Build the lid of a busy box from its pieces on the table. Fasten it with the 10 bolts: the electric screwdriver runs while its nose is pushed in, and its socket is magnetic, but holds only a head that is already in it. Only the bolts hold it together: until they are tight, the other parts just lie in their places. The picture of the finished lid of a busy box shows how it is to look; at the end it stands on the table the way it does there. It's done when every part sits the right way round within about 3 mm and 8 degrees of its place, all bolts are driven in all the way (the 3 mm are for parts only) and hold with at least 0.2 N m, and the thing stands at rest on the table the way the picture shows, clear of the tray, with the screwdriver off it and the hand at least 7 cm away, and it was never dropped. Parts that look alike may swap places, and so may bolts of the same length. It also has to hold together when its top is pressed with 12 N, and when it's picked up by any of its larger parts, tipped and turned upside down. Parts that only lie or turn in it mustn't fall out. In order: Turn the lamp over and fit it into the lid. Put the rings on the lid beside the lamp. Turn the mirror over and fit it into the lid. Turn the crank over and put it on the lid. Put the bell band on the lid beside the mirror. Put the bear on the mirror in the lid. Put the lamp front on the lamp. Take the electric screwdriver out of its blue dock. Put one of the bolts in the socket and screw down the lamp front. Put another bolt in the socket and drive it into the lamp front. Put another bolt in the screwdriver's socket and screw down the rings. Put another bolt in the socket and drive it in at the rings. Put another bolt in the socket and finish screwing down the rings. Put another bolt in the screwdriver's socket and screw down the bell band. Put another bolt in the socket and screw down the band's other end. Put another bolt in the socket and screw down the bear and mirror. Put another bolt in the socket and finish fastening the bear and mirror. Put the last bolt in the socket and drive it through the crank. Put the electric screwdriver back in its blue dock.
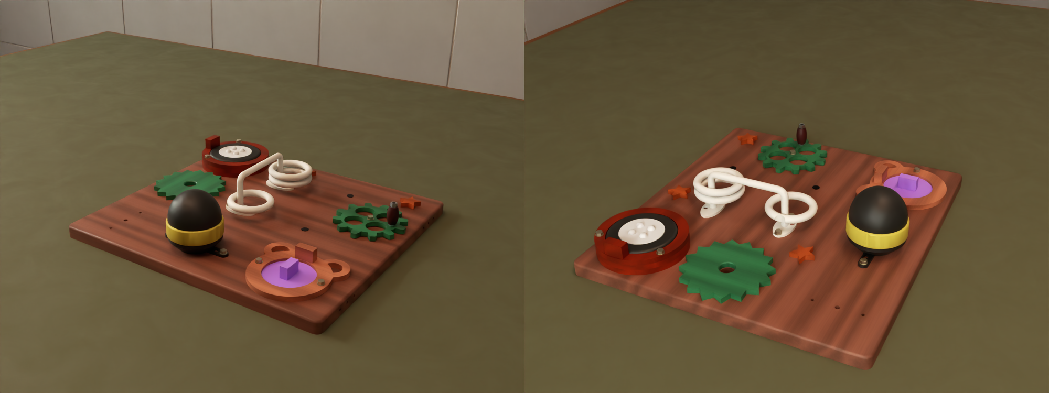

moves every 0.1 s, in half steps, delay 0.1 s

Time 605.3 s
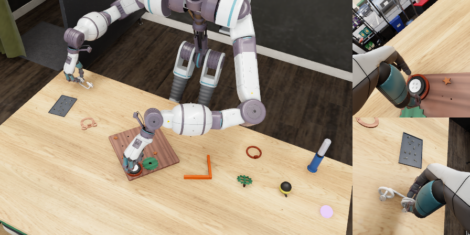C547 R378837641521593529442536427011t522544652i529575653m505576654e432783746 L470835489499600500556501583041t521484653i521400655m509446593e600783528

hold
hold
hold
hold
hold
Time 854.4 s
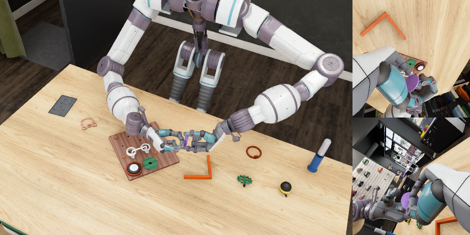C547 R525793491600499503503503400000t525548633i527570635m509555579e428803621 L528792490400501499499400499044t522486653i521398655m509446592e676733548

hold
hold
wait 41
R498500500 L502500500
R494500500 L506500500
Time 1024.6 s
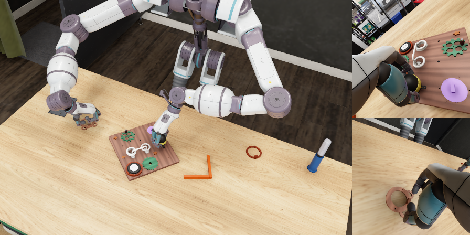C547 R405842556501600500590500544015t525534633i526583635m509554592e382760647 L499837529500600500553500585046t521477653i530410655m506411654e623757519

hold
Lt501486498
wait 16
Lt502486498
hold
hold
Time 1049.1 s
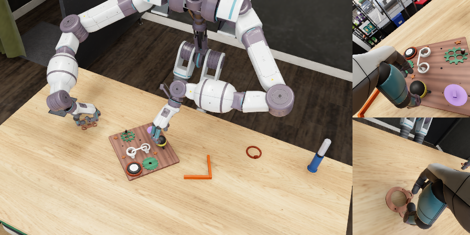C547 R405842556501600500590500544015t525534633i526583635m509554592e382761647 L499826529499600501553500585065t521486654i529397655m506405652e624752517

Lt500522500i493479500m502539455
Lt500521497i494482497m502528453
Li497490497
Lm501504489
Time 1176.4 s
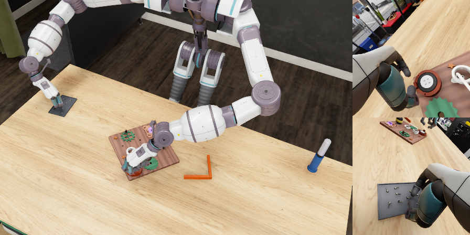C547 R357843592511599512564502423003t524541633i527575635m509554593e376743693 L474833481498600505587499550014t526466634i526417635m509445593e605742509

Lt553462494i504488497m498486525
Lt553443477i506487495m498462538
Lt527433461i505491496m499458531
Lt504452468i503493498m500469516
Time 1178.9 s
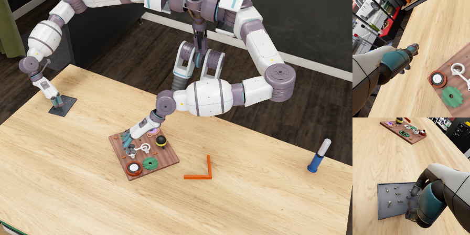C547 R357843592511599512564502423003t524541633i527575635m509554593e376743693 L485796485512598485594493533000t583382598i533399630m507395637e616717507

L591490517488506500500e591488527
L603502518486506502500
L609510518486506502500
L611516518488506502500
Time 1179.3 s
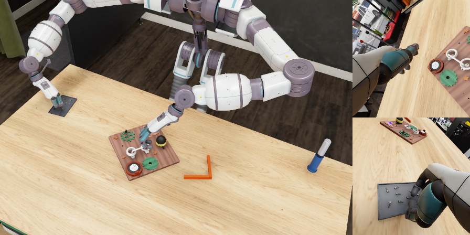C547 R357843592511599512564502423003t524541633i527575635m509554593e376743693 L502795487511596476595497530000t583382598i533399630m507395637e631716512

L609518518488506504500e610504562
L609516518486506504500
L609514520486506502500
L611514522488506502500
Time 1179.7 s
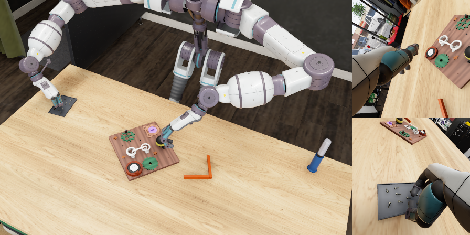C547 R357843592511599512564502423003t524541633i527575635m509554593e376743693 L528798491507593465597502525000t583382598i533399630m507395637e659718529

L611514520488504504500
L613514520486504504500
L613514518486506502500
L613512518486506502500
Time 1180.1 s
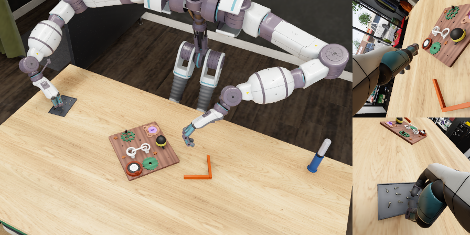C547 R357843592511599512564502423003t524541633i527575635m509554593e376743693 L548800494504590456597507522000t583382598i533399630m507395637e675719544

L613514518486506504500
L613516518488506504500
L613516520488506502500
L611512518488508504500e552474618
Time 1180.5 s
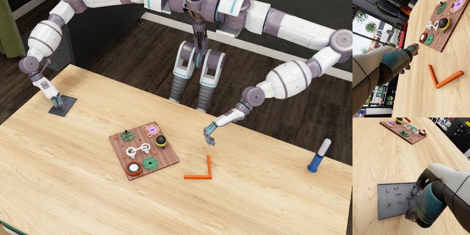C547 R357843592511599512564502423003t524541633i527575635m509554593e376743693 L574803498499585447598511516000t583382598i533399630m507395637e695714574

L599508517490508504500
L576504513494508502500
L556502510496506500500
L550504506496506500500
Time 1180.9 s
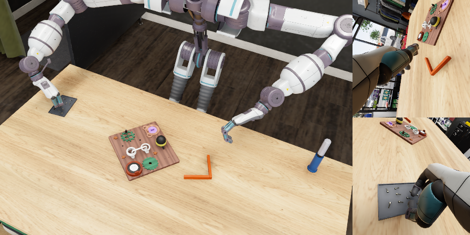C547 R357843592511599512564502423003t524541633i527575635m509554593e376743693 L590804501494581442599514509000t583382598i533399630m507395637e701707591

L550504508496506502500
L544502510498508502500
L540502509498506502500
L536502507498506500500e492446492
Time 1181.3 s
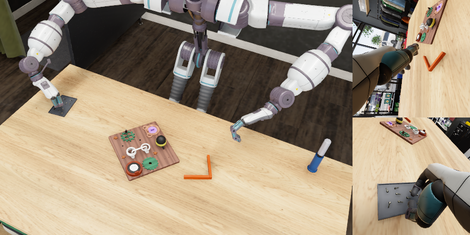C547 R357843592511599512564502423003t524541633i527575635m509554593e376743693 L599804503490580440599515504000t583382598i533399630m507395637e701697594

L536502507498506500500
L536504507498508500500
L538508509498508500500
L554500512498512502500e488452502
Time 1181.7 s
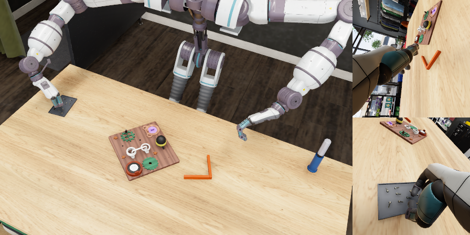C547 R357843592511599512564502423003t524541633i527575635m509554593e377743693 L607805505486578439599516498000t583382598i533399630m507395637e699687592

L575500517496516502500
L591502521496520504500
L603502520496522504500
L613504520496524504500
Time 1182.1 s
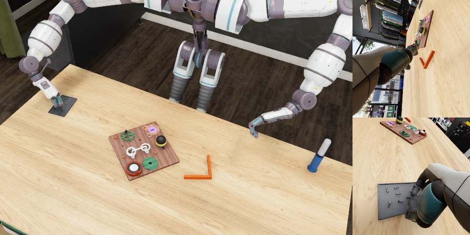C547 R357843592511599512564502423003t524541633i527575635m509554593e376743693 L624804509477576439597518485000t583382598i533399630m507395637e696676593

L615504522494524502500
L613502524494522504500
L611500524490518504500
L611500526486514506500
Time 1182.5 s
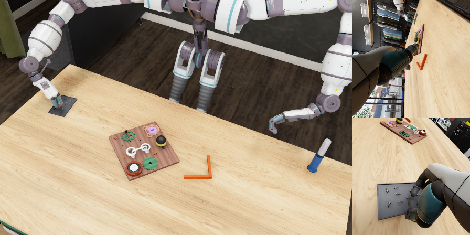C547 R357843592511599512564502423003t524541633i527575635m509554593e376743693 L646804513465572440593519468000t583382598i533399630m507395637e695673593

L609500528482506507500
L609502528478500509500
L611504528472496509500
L611504528470492511500
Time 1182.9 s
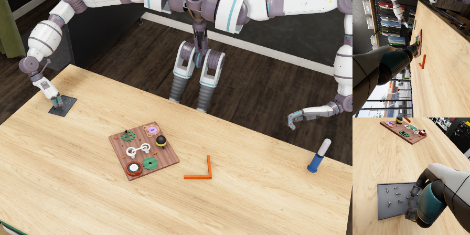C547 R357843592511599512564502423003t524541633i527575635m509554593e376743693 L666803518459562433591520463000t583382598i533399630m507395637e696675595

L609508528470488511500
L601514524470490511500
L584524515472492509500
L562534502478496509500
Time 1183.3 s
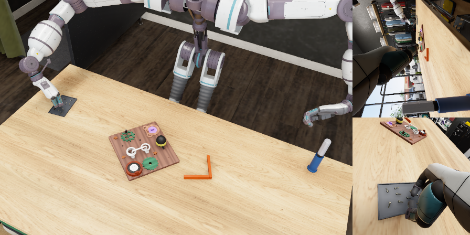C547 R357843592511599512564502423003t524541633i527575635m509554593e376743693 L689804523459541418591520464000t583382598i533399630m507395637e699687595

L536544489486498506500
L519546483490500504500
L507536484494500502500
L502522492
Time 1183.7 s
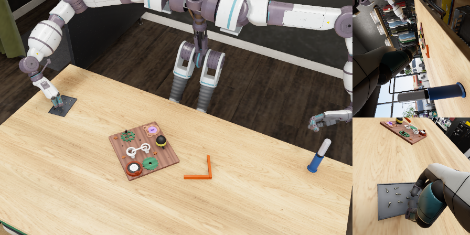C547 R357843592511599512564502423003t524541633i527575635m509554593e376743693 L694811521457533416590520462000t583382598i533399630m507395637e699697589

L500510496
hold
L500502500500500500500
L500500500
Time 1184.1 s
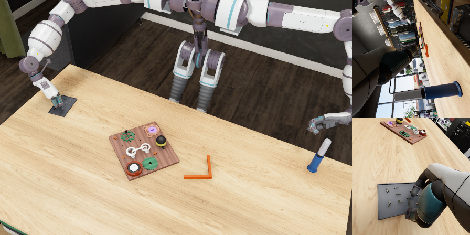C547 R357843592511599512564502423003t524541633i527575635m509554593e376743693 L694813520457532416590520462000t583382598i533399630m507395637e699701587

hold
hold
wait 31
L498500494
L494502486
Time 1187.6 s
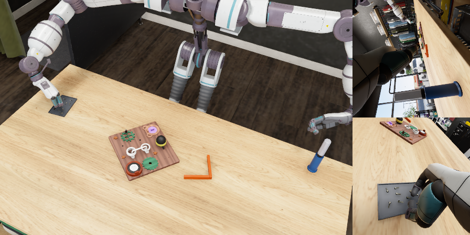C547 R357843592511599512564502423003t524541633i527575635m509554593e376743693 L694813520457533416590520462000t583382598i533399630m507395637e699701587

L489502472
L484502455
L480500439
L476500429
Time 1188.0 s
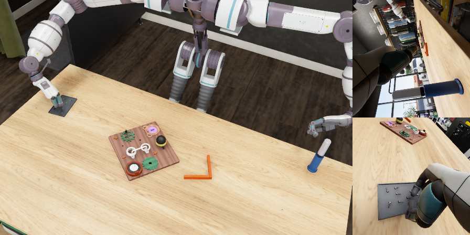C547 R357843592511599512564502423003t524541633i527575635m509554593e376743693 L692814513457533416590520462000t583382598i533399630m507395637e699703585

L476502427
L478502431
L482502437
L484502443
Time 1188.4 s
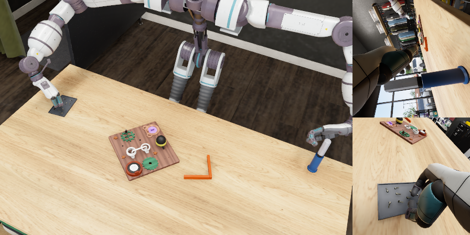C547 R357843592511599512564502423003t524541633i527575635m509554593e376743693 L687814499457533416590520462000t583382598i533399630m507395637e697707581

L490500450
L494500456
L495500466
L495500478
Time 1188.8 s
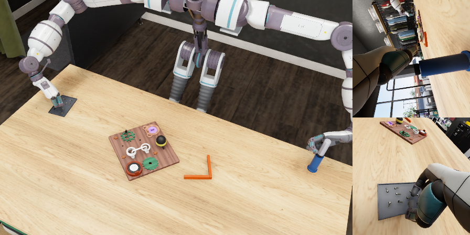C547 R357843592511599512564502423003t524541633i527575635m509554593e376743693 L685814489457533416590520462000t583382598i533399630m507395637e696710577

L496498488
L498500494
hold
L500500498
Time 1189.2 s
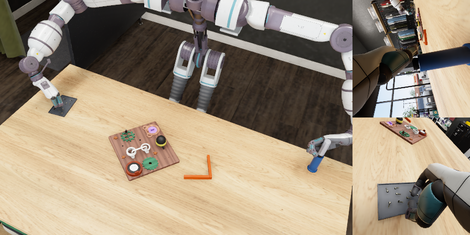C547 R357843592511599512564502423003t524541633i527575635m509554593e376743693 L685814486457533416590520462000t583382598i533399630m507395637e696710577

Li500504498m500504499
Li500515492m500516492
Li500516492m500517491
Li499515491m500516489
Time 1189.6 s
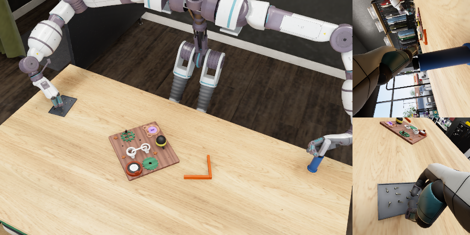C547 R357843592511599512564502423003t524541633i527575635m509554593e376743693 L685814486457533416590520462000t583382598i533410624m507406632e696710577

Li499513489m500514488
Li500511488m500512487
Li500509488m500510487
Li500507488m500508486
